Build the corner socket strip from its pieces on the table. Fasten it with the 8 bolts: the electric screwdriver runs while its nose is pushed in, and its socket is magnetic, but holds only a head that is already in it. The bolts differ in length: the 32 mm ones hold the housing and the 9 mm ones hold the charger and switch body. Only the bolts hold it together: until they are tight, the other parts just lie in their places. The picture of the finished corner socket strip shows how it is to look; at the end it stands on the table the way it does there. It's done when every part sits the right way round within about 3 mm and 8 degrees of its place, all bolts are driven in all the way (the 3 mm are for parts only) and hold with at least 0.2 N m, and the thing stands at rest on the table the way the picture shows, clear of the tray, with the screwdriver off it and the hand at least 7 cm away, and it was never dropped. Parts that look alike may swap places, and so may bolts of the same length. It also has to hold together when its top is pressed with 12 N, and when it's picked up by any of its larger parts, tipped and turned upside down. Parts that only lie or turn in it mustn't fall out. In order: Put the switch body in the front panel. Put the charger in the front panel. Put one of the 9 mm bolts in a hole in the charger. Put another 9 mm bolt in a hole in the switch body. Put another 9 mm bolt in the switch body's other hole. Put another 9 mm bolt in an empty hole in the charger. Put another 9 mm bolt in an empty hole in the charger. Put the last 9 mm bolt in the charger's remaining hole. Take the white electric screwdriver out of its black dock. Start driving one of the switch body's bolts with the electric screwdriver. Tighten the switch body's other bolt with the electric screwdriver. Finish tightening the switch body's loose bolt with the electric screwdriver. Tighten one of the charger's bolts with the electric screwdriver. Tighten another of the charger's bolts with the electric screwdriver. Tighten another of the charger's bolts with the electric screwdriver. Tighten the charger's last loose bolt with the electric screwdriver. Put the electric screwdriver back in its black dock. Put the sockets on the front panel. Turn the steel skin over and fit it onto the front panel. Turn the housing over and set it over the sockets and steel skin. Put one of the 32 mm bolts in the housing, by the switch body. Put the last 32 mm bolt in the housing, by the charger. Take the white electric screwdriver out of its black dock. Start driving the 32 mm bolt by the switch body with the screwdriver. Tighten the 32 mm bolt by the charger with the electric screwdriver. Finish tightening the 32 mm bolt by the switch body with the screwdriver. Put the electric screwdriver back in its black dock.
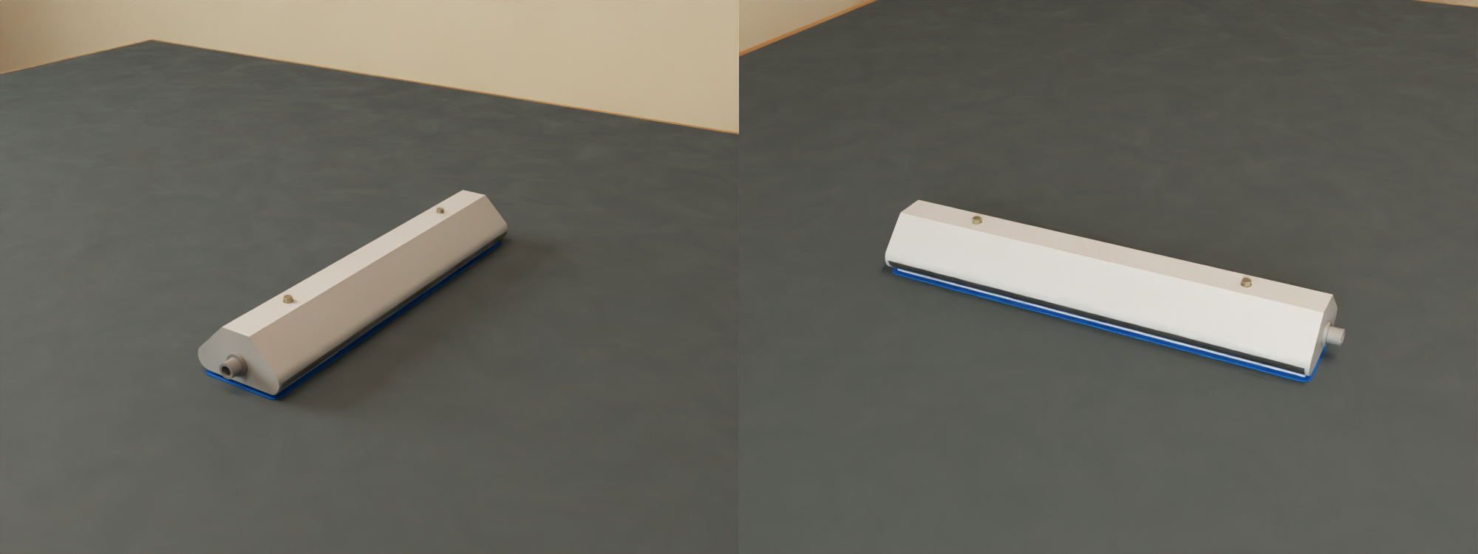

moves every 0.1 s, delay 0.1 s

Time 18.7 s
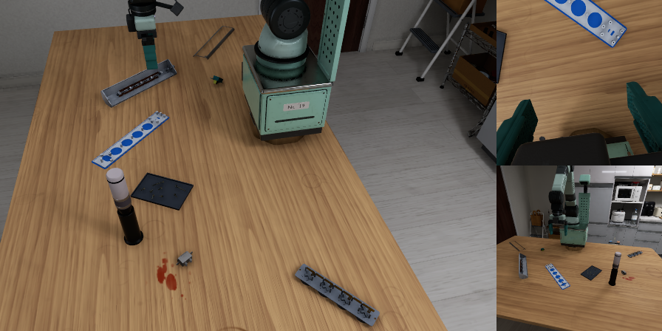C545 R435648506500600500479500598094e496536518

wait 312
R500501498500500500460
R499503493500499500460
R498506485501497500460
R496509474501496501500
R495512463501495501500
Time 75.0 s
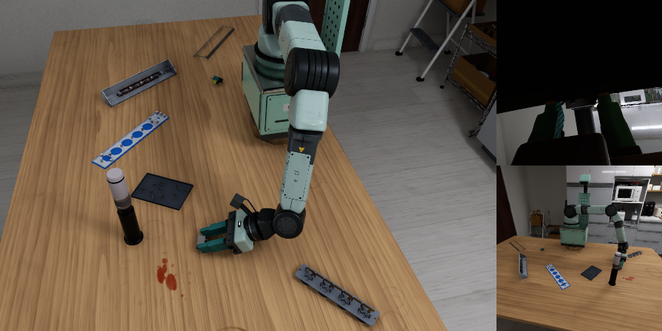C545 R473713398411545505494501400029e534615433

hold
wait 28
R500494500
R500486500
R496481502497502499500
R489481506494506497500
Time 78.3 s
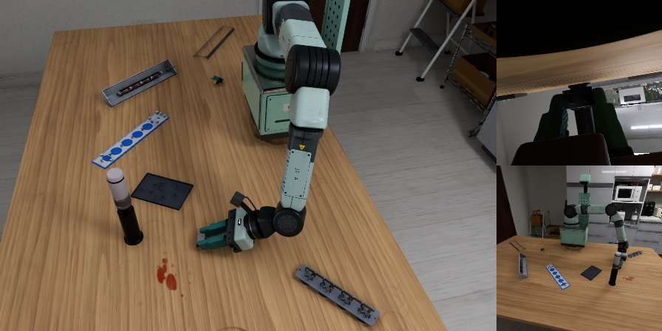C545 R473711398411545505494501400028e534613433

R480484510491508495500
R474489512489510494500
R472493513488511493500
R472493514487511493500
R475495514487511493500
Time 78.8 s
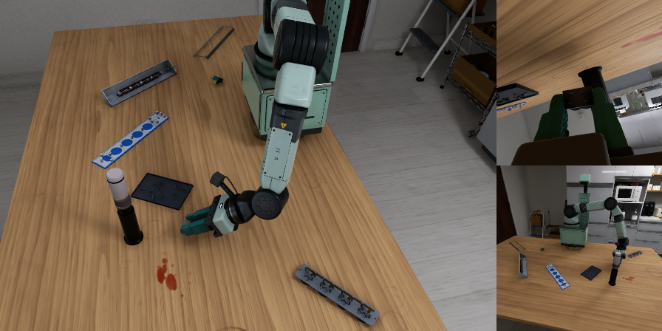C545 R463703404417554510479485404028e526600435

R475497514487511493500
R475497514487511493500
R476497515487510493500
R475497516487511494500
R476498517488511494500
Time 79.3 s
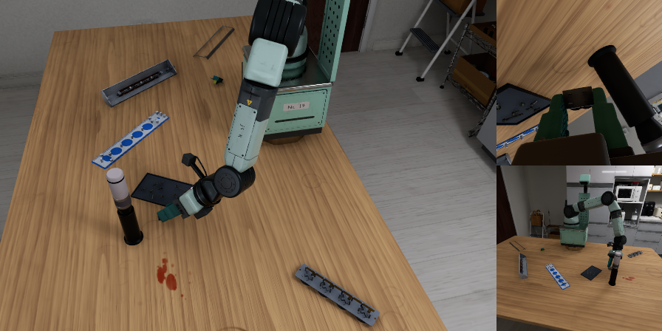C545 R449701412426567510457466416028e514591439

R476499518488511493500
R477498518487511493500
R479499518487510493500
R479499517487510493500
R477499519487511493500
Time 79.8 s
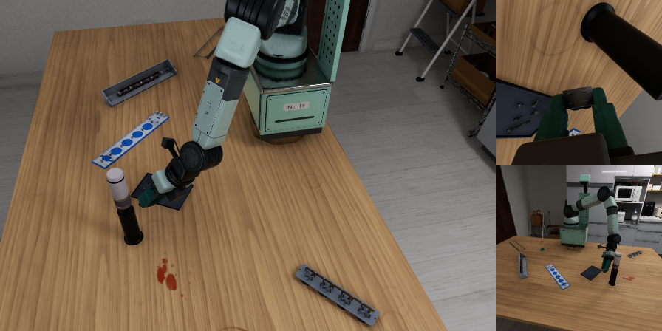C545 R437701421437577507437455436028e504584444

R479499519487511493500
R479499520487511493500
R481499520487511493500
R481499520487511493500
R482500521487510493500
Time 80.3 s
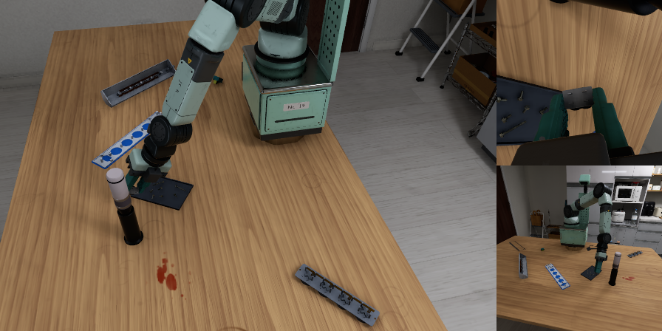C545 R426700432448585499421451463028e495580450

R481499522487510493500
R481499521487511494500e492506500
R481500521487511494500
R483500521487511493500
R483500523487511493500
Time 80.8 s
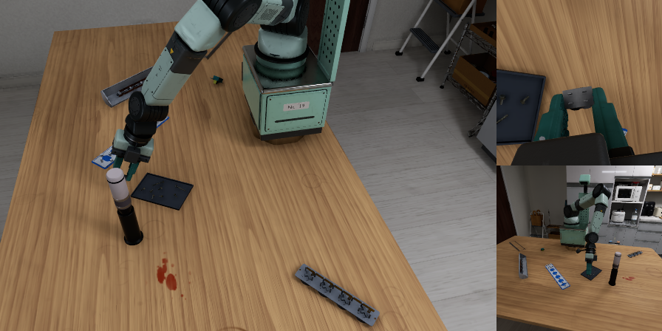C545 R416700443457590487411456491028e491583450

R484501523487510493500e473499517
R485501524487510493500
R485501524487511493500
R485501524487511493500
R485502525487511493500
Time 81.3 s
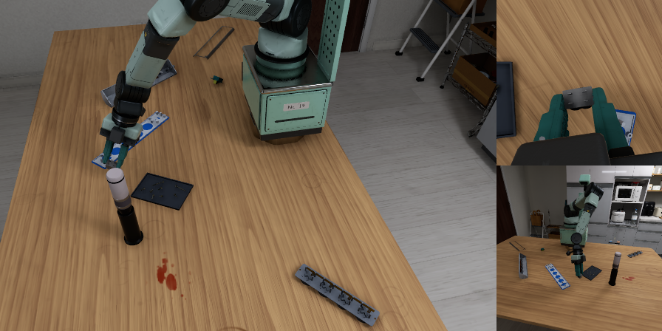C545 R408700455465590473407469519028e475582461

R486502525487510494500
R487503524487511494500e474506524
R488503524487511493500
R489503526487510493500
R489506524489509494500
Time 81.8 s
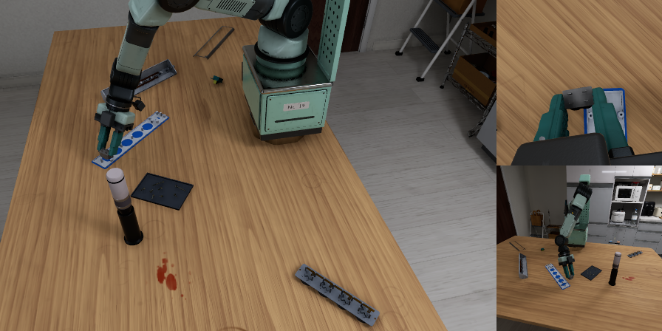C545 R400702469468585458411488543028e461584475

R491511517491507495500
R494515511494505497500e486517510
R497516505
R499512502
hold
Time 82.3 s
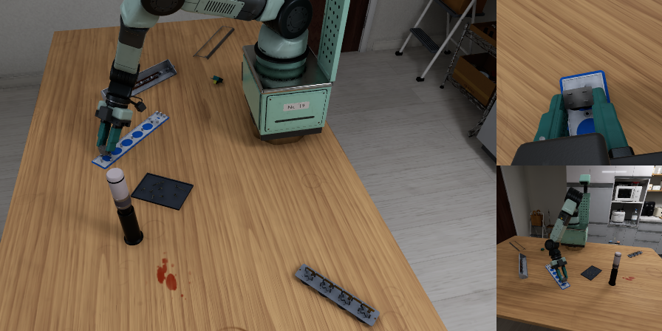C545 R397708477469581450416501554028e452591484

hold
hold
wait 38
R500504500
R499509501
R498510501500500501500
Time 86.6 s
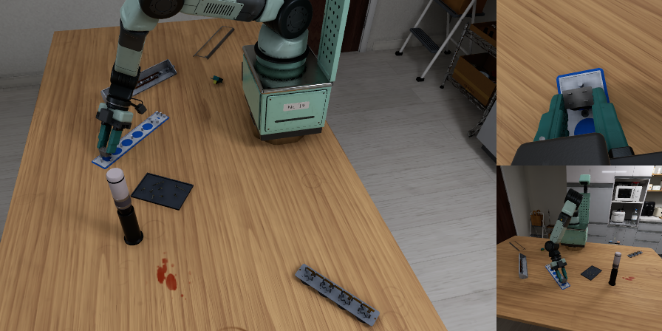C545 R397709477469581450416501554028e451592484

R499505501
R500502500
hold
hold
hold
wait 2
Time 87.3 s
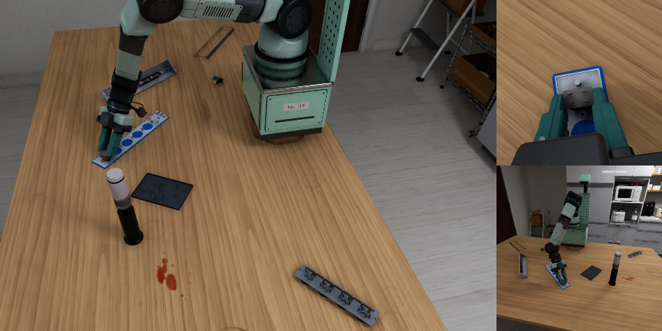C545 R396712477469581450416500554028e450595484

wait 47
R501500501
R501500502
hold
hold
hold
hold
hold
hold
hold
hold
hold
hold
hold
hold
hold
hold
hold
hold
R500502500
R500503500
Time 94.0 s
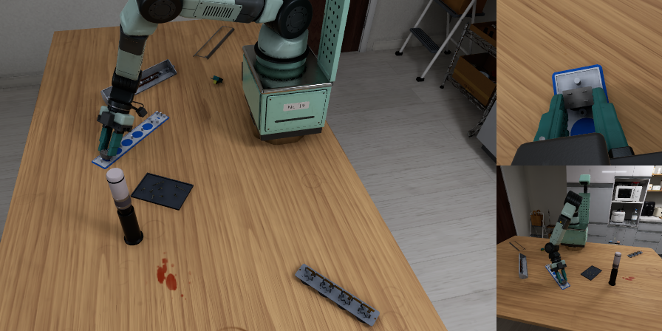C545 R396712478469581450416500554028e450595484

hold
hold
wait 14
R500502500
R500503500
R500504500
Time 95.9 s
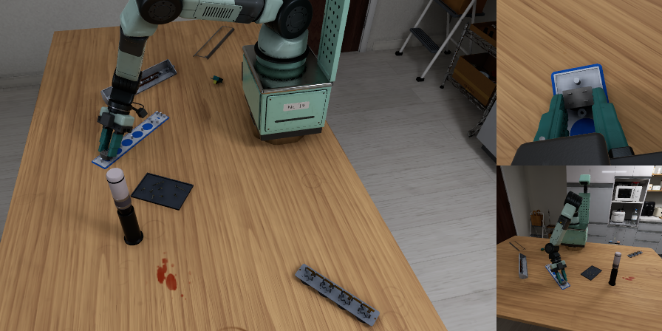C545 R396713478469581450416500554028e450596484

R500503500
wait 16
R500501500
R500500500500500500515
R500500500500500500509
hold
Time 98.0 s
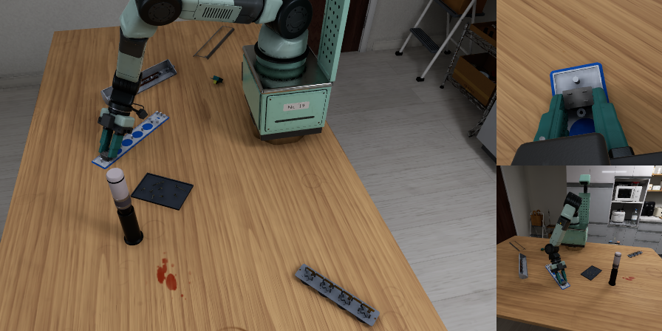C545 R396714478469581450416501554028e449596485

hold
hold
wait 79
R500495500
R500487499
R502482507501500500505
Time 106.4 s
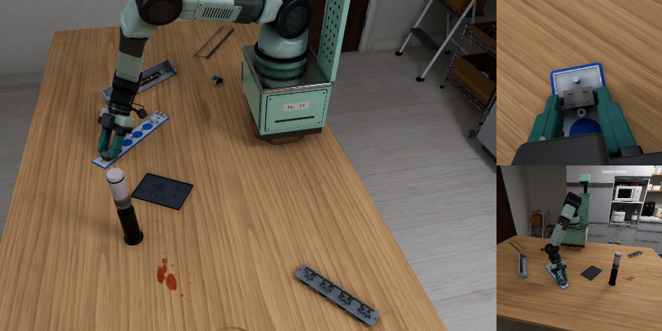C545 R396713478469581450416501554037e449596485

R506482521501500499500
R508484534500501498500
R510490543500501497497
R512494551501501497500e492495523
R513495554501501497500
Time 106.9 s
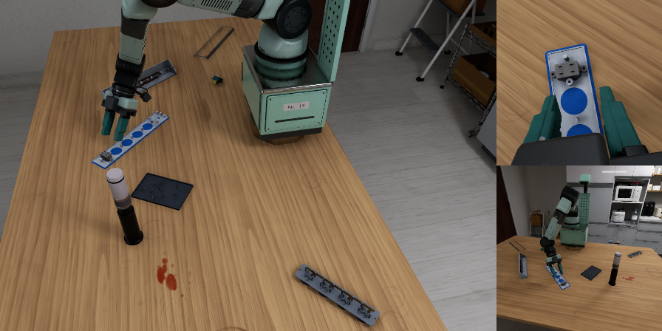C545 R400705490470582451416502555042e450587491

R514495553500501497500
R515495553500501497500e492499528
R517496553
R519497550500500498500
R521497549500500498500
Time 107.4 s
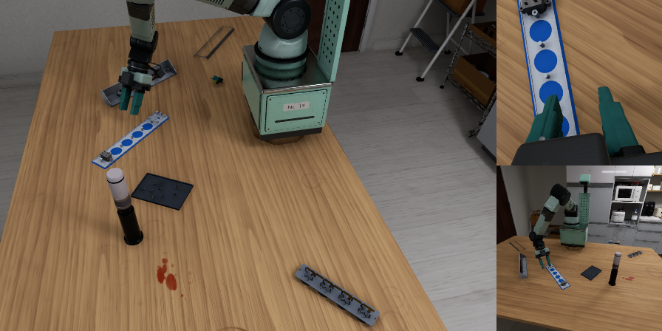C545 R408702519473583452417505556039e445586506

R525497547500501498500
R528496545e496502529
R528496543499500499500
R530497544
R531497541498500500500
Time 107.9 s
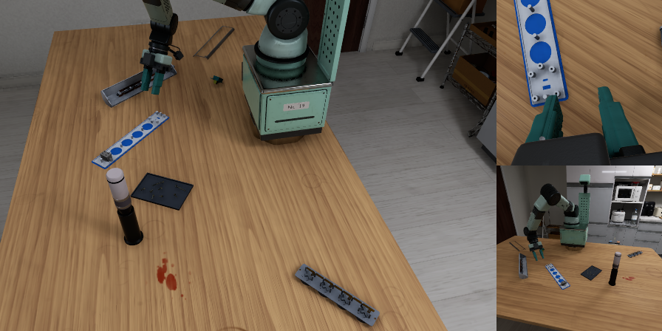C545 R422700544474584452418508557039e443587523

R535499541498500501500e499508537
R538501539498499501500
R540503535498499502500
R542503533
R543503529499499503500e506512540
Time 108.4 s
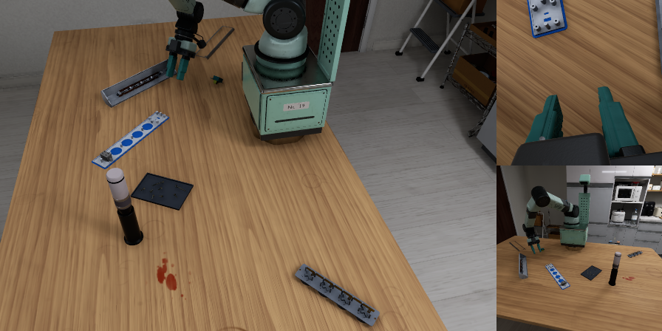C545 R441700565473581449418508556039e444590543

R546504528499499504500
R547505527499499504500
R546505525498499505500e515516544
R543505523499499505500
R536505518499499504500
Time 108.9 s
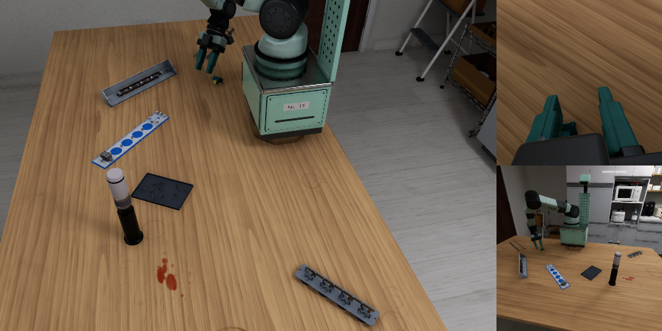C545 R466702579468578446416503555039e450597567

R526508512
R513512506500500501500
R504511501
R500506500
hold
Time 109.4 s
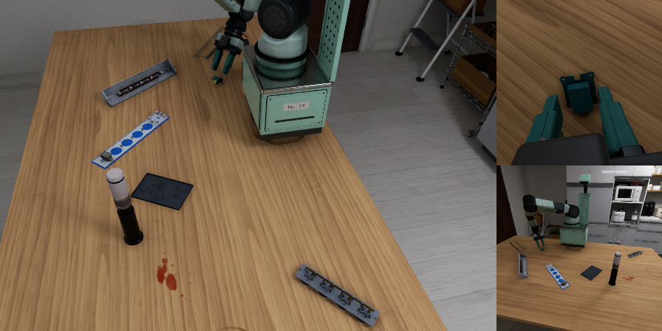C545 R477707585465576445416500554039e456604578

hold
hold
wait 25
R498505498
R496510495
R495513493
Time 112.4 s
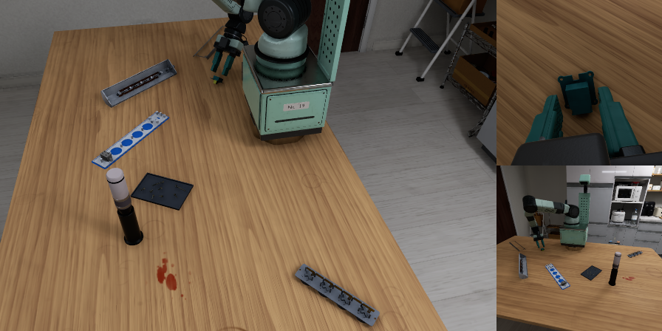C545 R477709584465576446416500554039e455605578

R496511494e496510497
R498507496
hold
hold
R499500500500500501474
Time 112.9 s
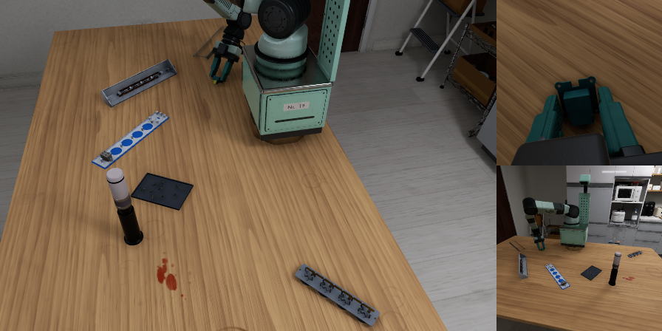C545 R475713582465576445416500554039e454608577

hold
hold
hold
hold
hold
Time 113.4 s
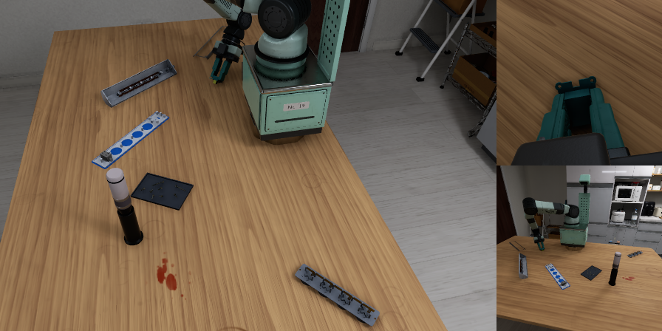C545 R475713582464576445416499554024e454608578

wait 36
R500497500
R501489500
R498482500500501499500
R490480502501505498500
R483483505502510497500
R476489507504514495500
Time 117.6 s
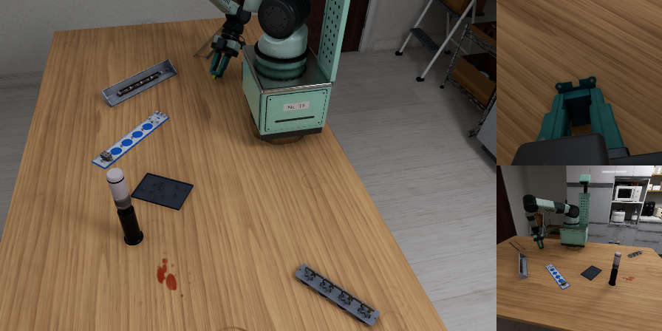C545 R473706582464577447418500557024e454602575

R473494508504516494500e491486477
R472496509504517495500
R472496509505518495500
R473497508504518495500
R474497508503517496500
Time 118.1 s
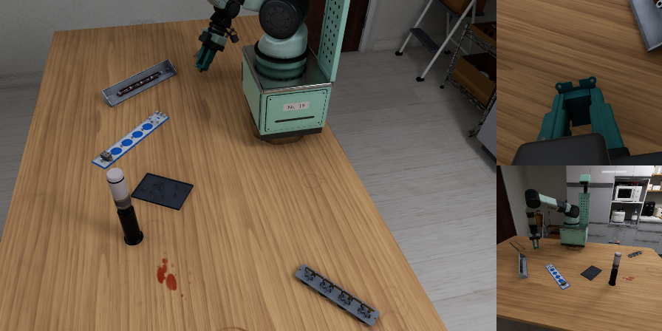C545 R459702587458584465438502578024e450594564

R476498506502517497500
R477497504502518497500e495492478
R477498502501519497500
R477498501500519497500
R479497502500518498500
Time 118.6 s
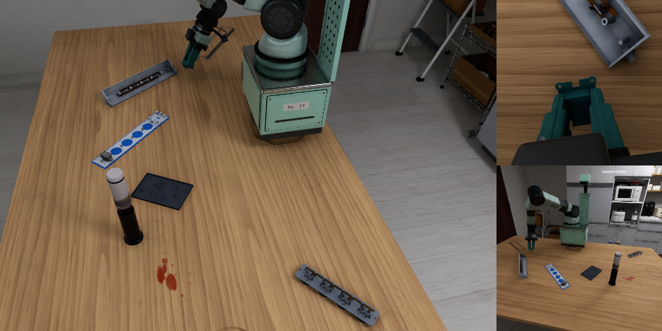C545 R446701590456588482467503594024e447589553

R481497501500518498500
R482498500499518498500
R483499498499518498500e498495481
R484499496499518499500
R485498495498518499500
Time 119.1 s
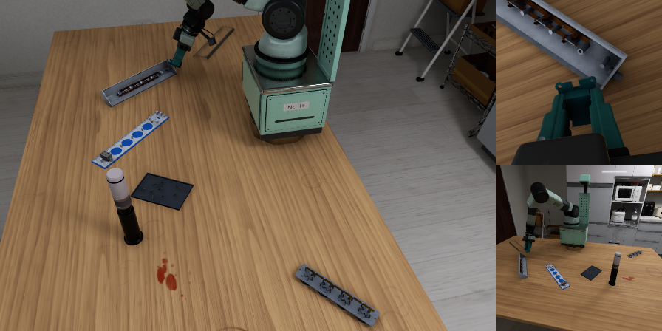C545 R436700590456590496501505600024e446584543

R485498494497518499500
R487498494498518499500
R488498493498518499500e501493484
R489498492497518499500
R490499490496518499500
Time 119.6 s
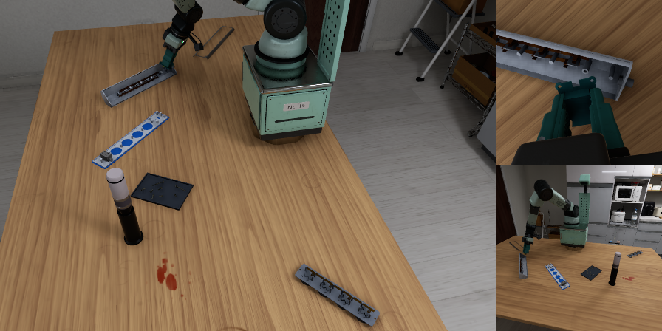C545 R429699587458590507534508594024e447580535

R490499489496518499500
R491499489496518499500e503492489
R492500487496518499500
R493500486496517499500
R495500485496518499500
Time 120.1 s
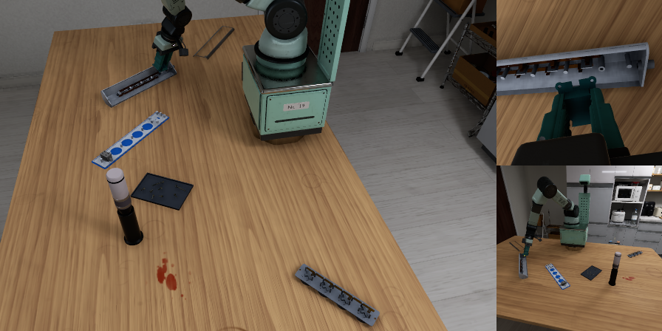C545 R424699581463592514563514576024e449576530

R496499484496517499500
R497499483495517498500
R497500482495518498500
R497500482495517499500
R498501481494517499500
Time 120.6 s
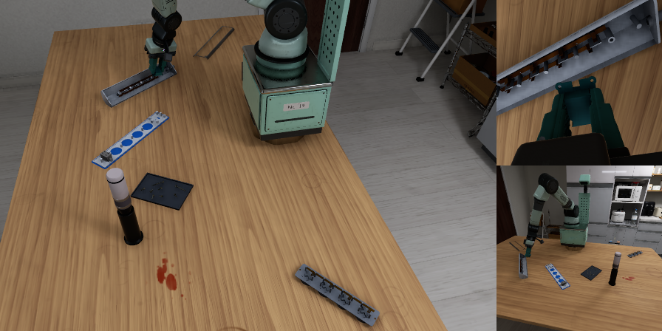C545 R421699572471594517585517550024e452570530

R499501480494517498500
R499500478495518498500
R500500478495517498500
R502502476494517497500
R503503476494517497500
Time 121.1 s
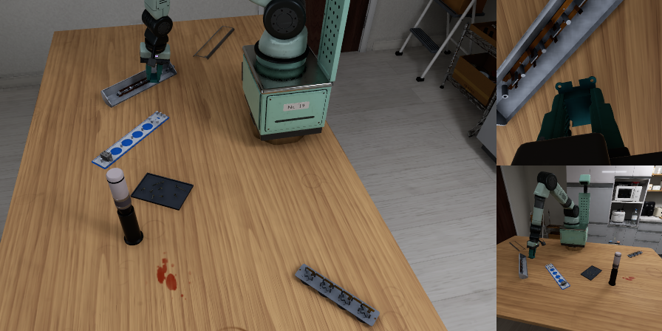C545 R420699561479596516597518518024e456566534

R503503474494517497500
R504503471494517496500
R505503471494517496500e499502505
R506503471494517496500
R506502470494517495500
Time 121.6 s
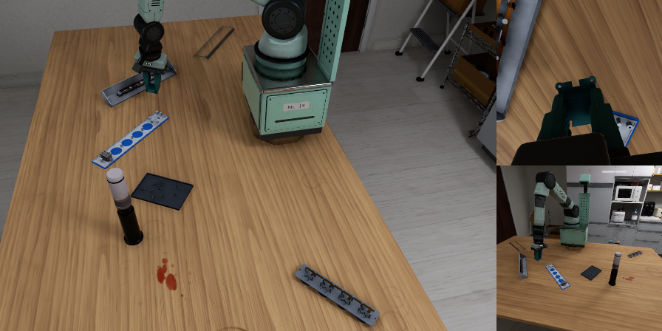C545 R422701547490599511598512485024e456566537

R507502469494517495500
R506503470495516496500
R505504471495515496500e496506499
R504508475495513496500
R503512483496510497500
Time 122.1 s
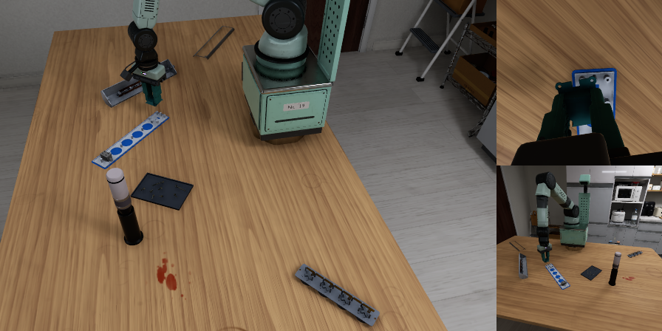C545 R425702531500600502589501455024e455568536

R502515492498505499500
R501514498
R500508500
R500503500500500500500
hold
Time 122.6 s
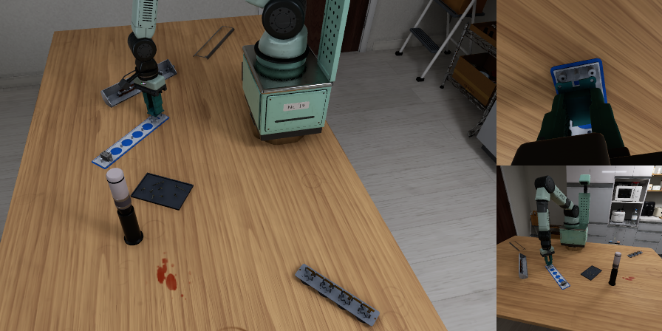C545 R426708526503600499584497447024e451573536

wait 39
R501504500
R501509499
R501509499500500499500e495507493
R501505500
hold
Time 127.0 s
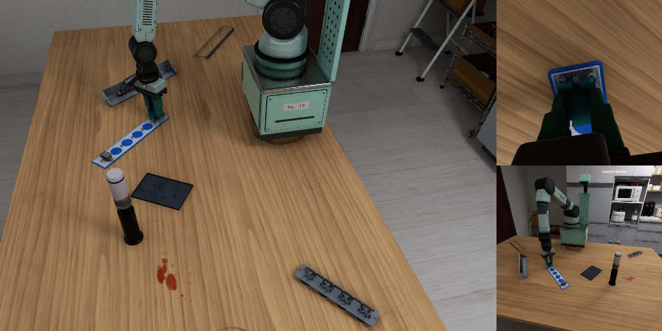C545 R426711526503600498584497446024e450575534

hold
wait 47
R500503500
R500504500
R500503499
hold
